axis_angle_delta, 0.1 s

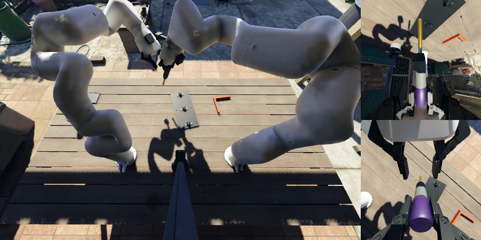R 430 60 357, 27 28 -92, 67 -74 -3, 34. L 488 115 330, -58 -54 -61, 69 -72 -2, 56. Camera -97 0 788, 46 0 -89, 0 -100 0

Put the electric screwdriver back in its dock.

right position: 0.0 0.0 0.1; rotation: 0.76 -0.65 -0.03 0.1; gripper: 0.0
left position: -1.0 -0.8 -1.0; rotation: -0.47 0.88 -0.01 1.2
